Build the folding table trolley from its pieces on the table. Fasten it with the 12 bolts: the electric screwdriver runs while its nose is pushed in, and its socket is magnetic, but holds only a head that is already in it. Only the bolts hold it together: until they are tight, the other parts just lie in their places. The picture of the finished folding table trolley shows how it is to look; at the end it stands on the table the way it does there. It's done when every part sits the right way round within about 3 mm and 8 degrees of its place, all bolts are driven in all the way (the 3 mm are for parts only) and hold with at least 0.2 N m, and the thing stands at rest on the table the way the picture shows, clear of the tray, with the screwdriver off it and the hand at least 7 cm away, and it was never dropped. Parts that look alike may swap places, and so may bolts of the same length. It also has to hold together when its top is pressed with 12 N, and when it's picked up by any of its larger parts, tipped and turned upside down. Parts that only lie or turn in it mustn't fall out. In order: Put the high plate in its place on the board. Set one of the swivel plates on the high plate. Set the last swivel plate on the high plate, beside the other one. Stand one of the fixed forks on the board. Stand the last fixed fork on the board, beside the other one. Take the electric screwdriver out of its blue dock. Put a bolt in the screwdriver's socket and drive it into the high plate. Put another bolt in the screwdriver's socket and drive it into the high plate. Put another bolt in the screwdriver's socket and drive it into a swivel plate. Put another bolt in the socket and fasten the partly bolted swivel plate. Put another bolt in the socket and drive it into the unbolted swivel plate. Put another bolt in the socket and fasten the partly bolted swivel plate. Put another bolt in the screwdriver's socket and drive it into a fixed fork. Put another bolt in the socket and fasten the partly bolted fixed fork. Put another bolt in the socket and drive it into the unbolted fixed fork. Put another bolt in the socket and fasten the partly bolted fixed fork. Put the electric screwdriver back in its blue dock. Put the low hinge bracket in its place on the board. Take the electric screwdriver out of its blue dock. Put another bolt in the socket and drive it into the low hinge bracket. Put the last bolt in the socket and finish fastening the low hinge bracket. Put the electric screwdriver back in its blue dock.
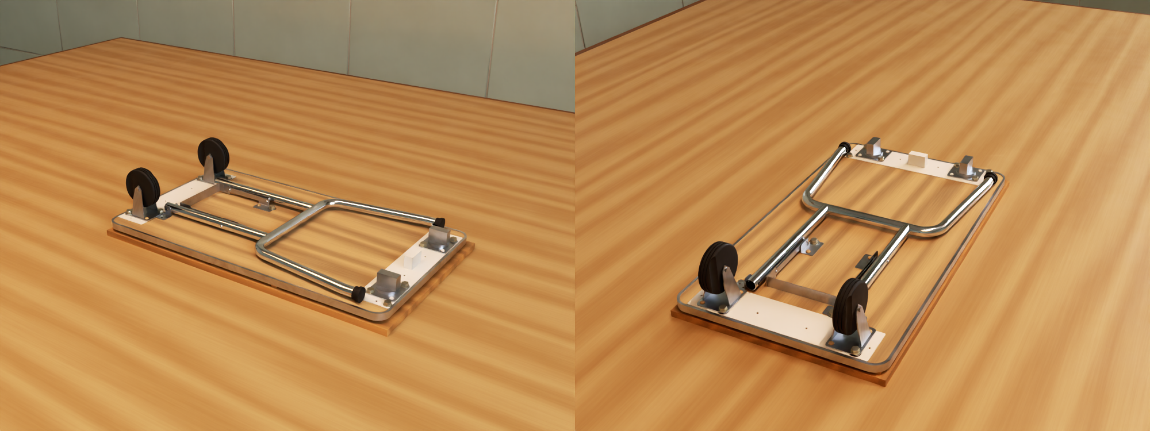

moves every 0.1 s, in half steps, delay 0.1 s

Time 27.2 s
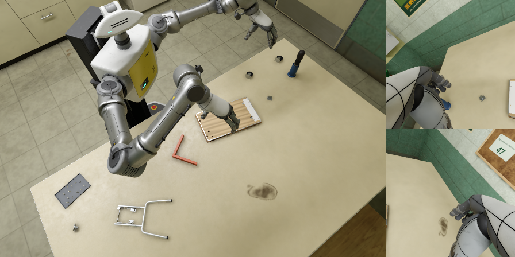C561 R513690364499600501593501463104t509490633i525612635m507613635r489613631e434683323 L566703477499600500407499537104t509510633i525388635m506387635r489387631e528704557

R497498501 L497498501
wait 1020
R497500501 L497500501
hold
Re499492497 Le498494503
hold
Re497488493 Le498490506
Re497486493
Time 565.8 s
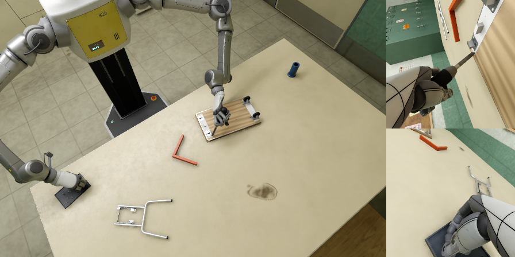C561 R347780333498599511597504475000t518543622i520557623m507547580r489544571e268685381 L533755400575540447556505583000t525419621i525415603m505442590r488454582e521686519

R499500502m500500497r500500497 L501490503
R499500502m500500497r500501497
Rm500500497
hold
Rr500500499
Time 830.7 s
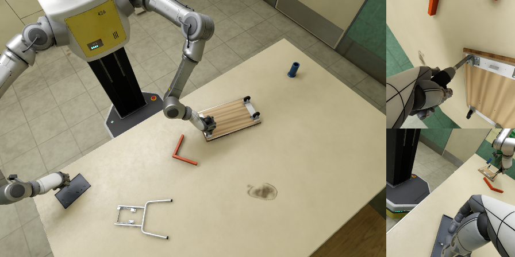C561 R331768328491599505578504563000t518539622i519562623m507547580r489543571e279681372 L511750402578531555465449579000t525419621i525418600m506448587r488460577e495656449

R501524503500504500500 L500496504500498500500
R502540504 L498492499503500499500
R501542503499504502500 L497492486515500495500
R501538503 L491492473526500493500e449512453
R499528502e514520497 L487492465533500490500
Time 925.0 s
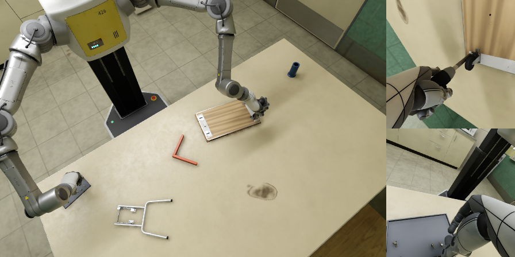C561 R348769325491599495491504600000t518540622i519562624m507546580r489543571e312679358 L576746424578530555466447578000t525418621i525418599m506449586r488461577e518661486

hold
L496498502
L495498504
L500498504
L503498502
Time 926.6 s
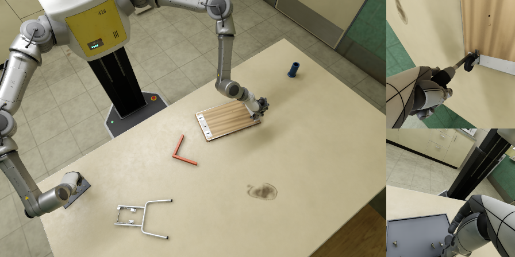C561 R348769325491599495491504600000t518540622i519562624m507546580r489543571e313679358 L576747424578530555466447578000t525418621i525418599m506449586r488461577e518661485

L501500503
hold
hold
hold
hold
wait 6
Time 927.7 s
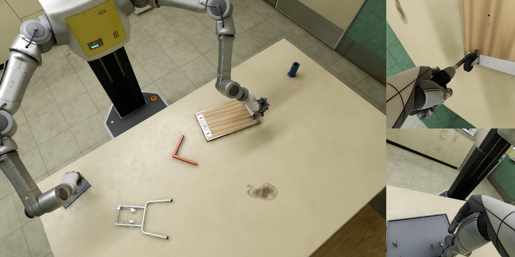C561 R348769325491599495491504600000t518540622i519562624m507546580r489543571e312679358 L576747424578530555466447578000t525418621i525418599m506449586r488461577e518662486

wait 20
L498498503
L500500504500500500500
L500502504501500498500
L499504502
L499504502501500498500
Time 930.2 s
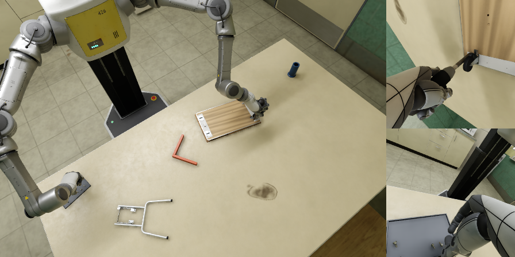C561 R348769325491599495491504600000t518540622i519562624m507546580r489543571e312679358 L576748424578530555465447578000t525418621i525418599m506449586r488461577e518662485

L500506504
L500506504503500499500
L501506503
hold
L501504506
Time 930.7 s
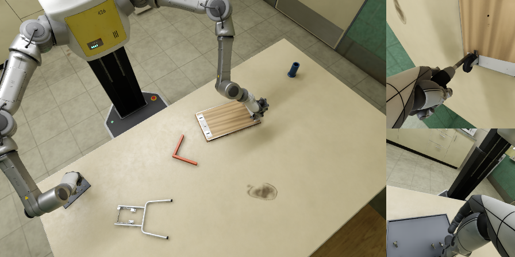C561 R348769325491599495491504600000t518540622i519562624m507546580r489543571e313679358 L576748424578530555465447578000t525418621i525418599m506449586r488461577e518663485

L500504507
L498504506
L498504503504502498500
L499506502
L501506503
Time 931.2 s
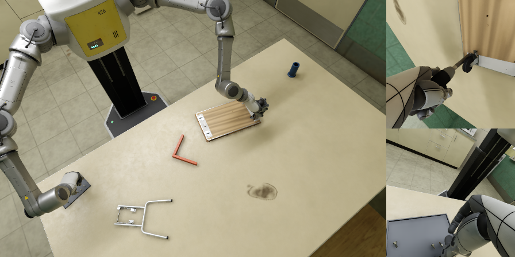C561 R348769325491599495491504600000t518540622i519562624m507546580r489543571e313679358 L575748424578529555465447578000t525418621i525418599m506449586r488461577e518663485

L503506507
hold
L498506506
hold
L500506504
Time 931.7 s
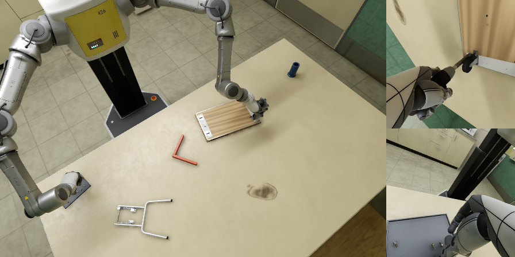C561 R348769325491599495491504600000t518540622i519562624m507546580r489543571e313679358 L576748424578529555466447578000t525418621i525418599m506449586r488461577e518663485

L502506504
hold
hold
L500506504
hold
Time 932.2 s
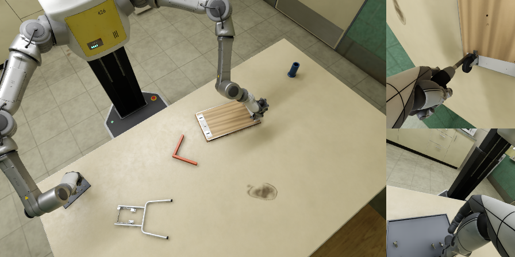C561 R348769325491599495491504600000t518540622i519562624m507546580r489543571e313679358 L576749424578529555466447578000t525418621i525418599m506449586r488461577e518663485

hold
hold
L500506504
hold
hold
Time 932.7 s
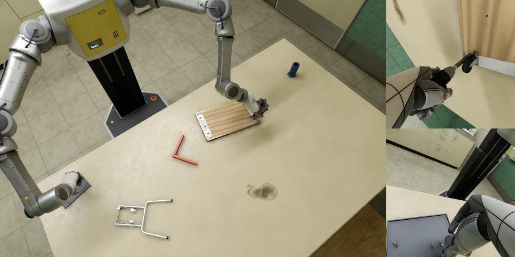C561 R348769325491599495491504600000t518540622i519562624m507546580r489543571e313679358 L576749424578529555466447578000t525418621i525418599m506449586r488461577e518664485

L501508506
hold
L500506504
hold
L500504504
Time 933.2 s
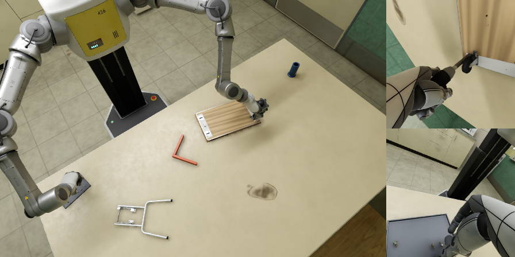C561 R348769325491599495491504600000t518540622i519562624m507546580r489543571e313679358 L576749424578529555466447578000t525418621i525418599m506449586r488461577e518664485

L500502504501500498500
L500500504500500500500
L501500503
L499500502
hold
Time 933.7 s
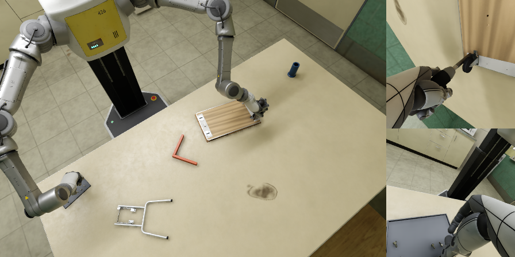C561 R348769325491599495491504600000t518540622i519562624m507546580r489543571e313679358 L576748424578530554466448578000t525418621i525418599m506449586r488461577e518663485

L501504503
L501506503504500498500
L500508504
L500510504
hold
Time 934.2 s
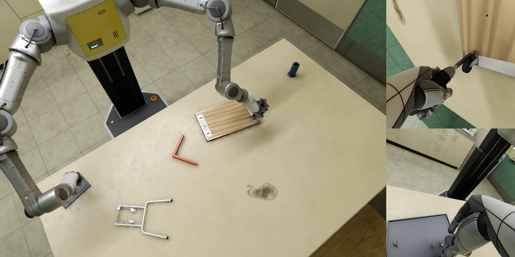C561 R348769325491599495491504600000t518540622i519562624m507546580r489543571e313679358 L576749424578529555465447578000t525418621i525418599m506449586r488461577e518664485

Li500505498
hold
hold
hold
hold
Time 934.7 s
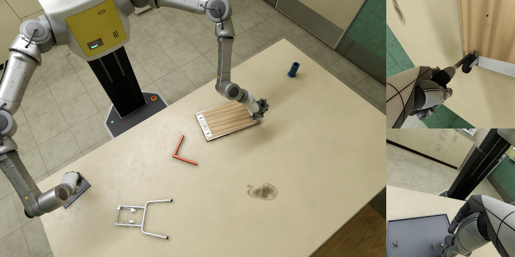C561 R348769325491599495491504600000t518540622i519562624m507546580r489543571e313679358 L576749424578529555465447578000t525418621i525418599m506449586r488461577e518664485

hold
hold
hold
hold
hold
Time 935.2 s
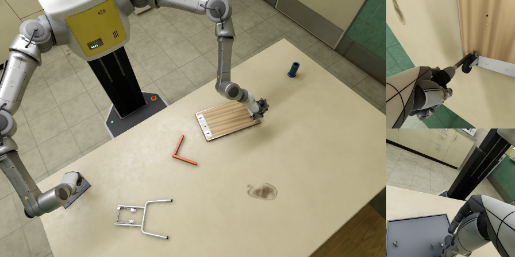C561 R348769325491599495491504600000t518540622i519562624m507546580r489543571e313679358 L576749424578529555465447578000t525418621i525418599m506449586r488461577e518664485

hold
hold
hold
hold
hold
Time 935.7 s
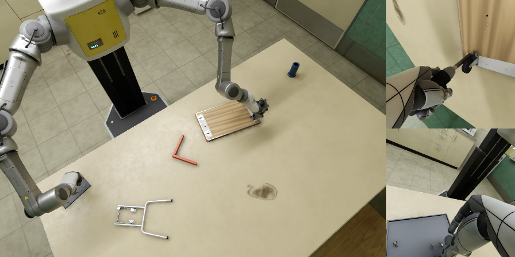C561 R348769325491599495491504600000t518540622i519562624m507546580r489543571e313679358 L576749424578529555465447578000t525418621i525418599m506449586r488461577e518664485

hold
hold
hold
hold
hold
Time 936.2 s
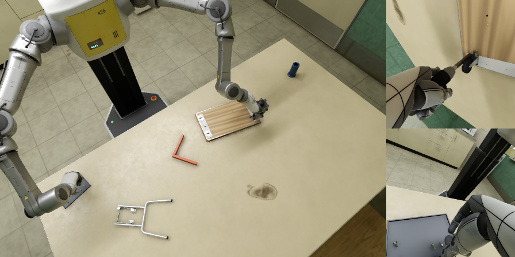C561 R348769325491599495491504600000t518540622i519562624m507546580r489543571e313679358 L576749424578529555465447578000t525418621i525418599m506449586r488461577e518664485

hold
hold
hold
hold
L500502504
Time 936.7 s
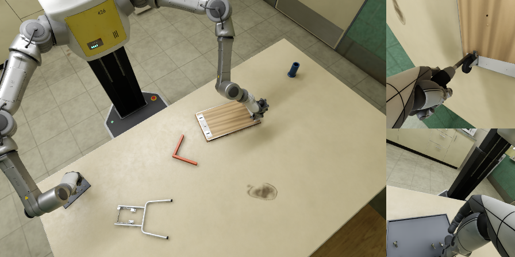C561 R348769325491599495491504600000t518540622i519562624m507546580r489543571e313679358 L576749424578529555465447578000t525418621i525418599m506449586r488461577e518664485

L500500504501500498500
L500498504500500500500
L500498504
hold
hold
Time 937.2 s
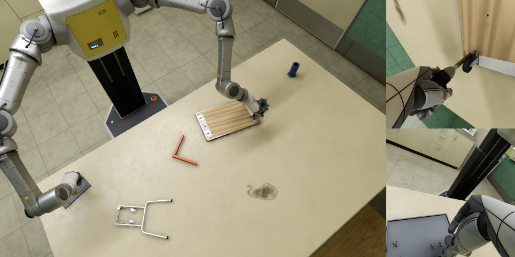C561 R348769325491599495491504600000t518540622i519562624m507546580r489543571e313679358 L576748424578530555466448578000t525418620i525418599m506449586r488461577e518663486

L498504503
L499506502504500498500
L500508504
L500510504
Le495506485
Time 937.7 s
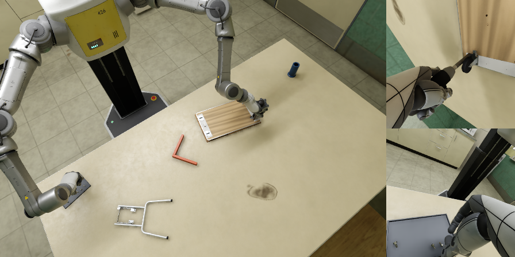C561 R348769325491599495491504600000t518540622i519562624m507546580r489543571e313679358 L576749424578529555465447577000t525418620i525418599m506449586r488461577e518664485

L500506504
hold
hold
hold
hold
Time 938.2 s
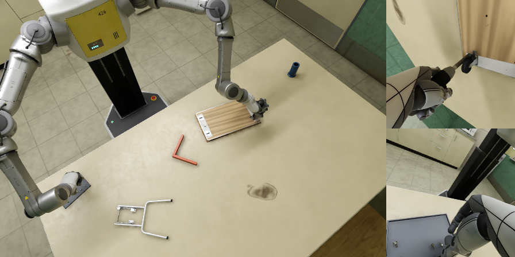C561 R348769325491599495491504600000t518540622i519562624m507546580r489543571e312679358 L576749424578529555465447578000t525418620i525418599m506449586r488461577e518663484

hold
hold
hold
hold
hold
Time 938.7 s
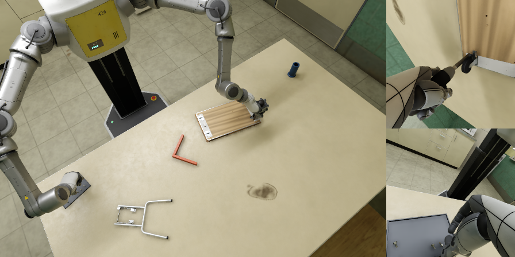C561 R348769325491599495491504600000t518540622i519562624m507546580r489543571e312679358 L576749424578529555465447578000t525418620i525418599m506449586r488461577e518663484

hold
hold
hold
hold
hold
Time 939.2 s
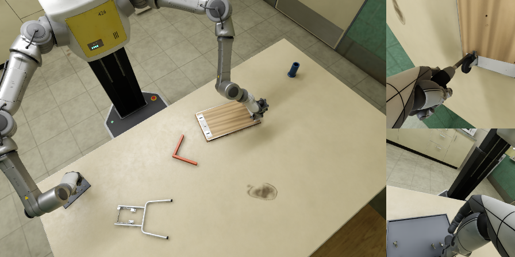C561 R348769325491599495491504600000t518540622i519562624m507546580r489543571e312679358 L576749424578529555465447578000t525418620i525418599m506449586r488461577e518663484

hold
hold
hold
hold
hold
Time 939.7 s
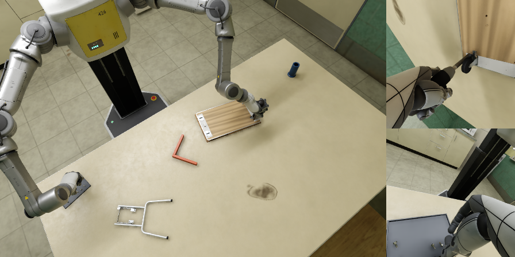C561 R348769325491599495491504600000t518540622i519562624m507546580r489543571e312679358 L576749424578529555465447578000t525418620i525418599m506449586r488461577e518663484

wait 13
R501498503
R501514503500496500500 L501500503501500498500
R501534503500490500500 L499494502500500500500
R501542503500490500500 L493492493509500496500
R501538503499494502500 L487492482520500491500
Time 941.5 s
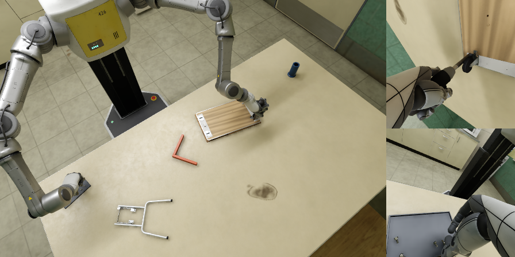C561 R348774325491600495486504599000t518540622i519562624m507546580r489543571e314682358 L576748424578529555465447578000t525418620i525418599m506449586r488461577e518663485

R501532503 L482490472529500485500
R498524503 L478492467531500482500
R498512503 L477494466532500480500
R501502503t500501500i500499500 L478498467533500481500e455556433
Rt501504500i501496500 L480502468532500483500
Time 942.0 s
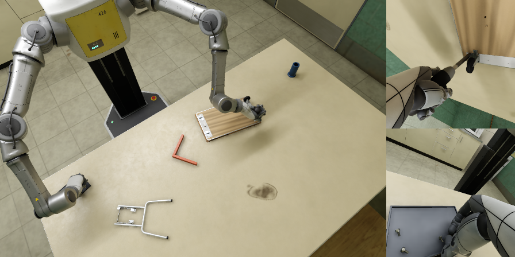C561 R348780325491599495485504599000t518540622i519561623m507546580r489543571e318687359 L571745416580503559456435562000t525418620i525418599m506449586r488461577e511668470

L482504472529500485500
Rt501505500i501495500 L486502484518502490500
Rt500501500i499500500 L493496496508502495500
Rt500503499i500498500m500501498r500500498 L499490502
Rm500500497r500500497 L497484501
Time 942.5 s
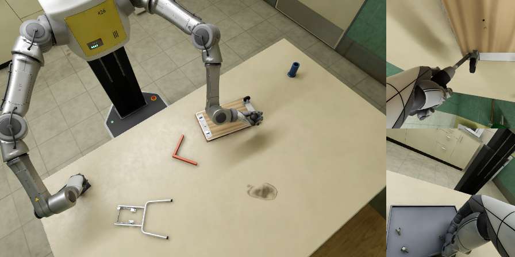C561 R348780324491599495485504599000t518543622i520557623m507546580r489543571e318687359 L568745411580485558450430551000t525418620i525418599m506449586r488461577e503676460

Rm500500497r500500497 L497484501
Rm500500497r500500497
Rr500501498
Rm500500498r500501498
hold
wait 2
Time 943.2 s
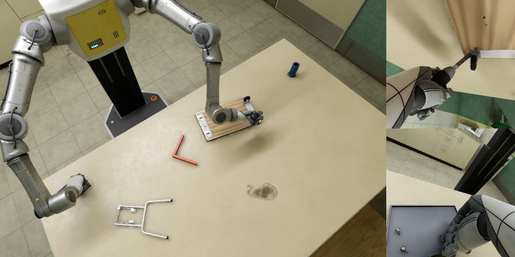C561 R348780324491599495485504599000t519544622i520556623m507547574r489544566e318687359 L568743410580485558450429550000t525418620i525418599m506449586r488461577e503675460

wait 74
Ri500498499
hold
hold
hold
hold
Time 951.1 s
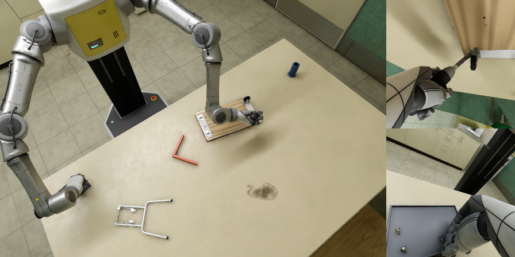C561 R348780324491599495485504599000t519544622i520556623m507547574r489544566e318687359 L568743410580485558450429550000t525418620i525418599m506449586r488461577e503675460

hold
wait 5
R501486503 L497486498
R501466503 L491468492496500502500
R514450511501498498500 L473460490487500513500
R539448525502494497500 L446462492472500529500
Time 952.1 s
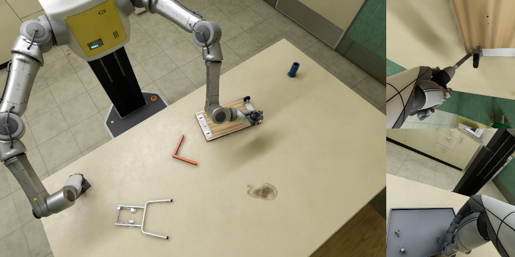C561 R349776324491599494485504599000t519544622i520556623m507547574r489544566e317684359 L566739409580488558452430552000t525418620i525418599m506449586r488461577e504673460

R561456539502492497500 L426476498460500541500
R573468549502492497500 L415494503455500547500e535450556
R580478553502494497500e534496495 L412510508455500547500
R583484553503494495500 L409518508457500546500e531484563
R580492553503492495500 L411524509459500545500
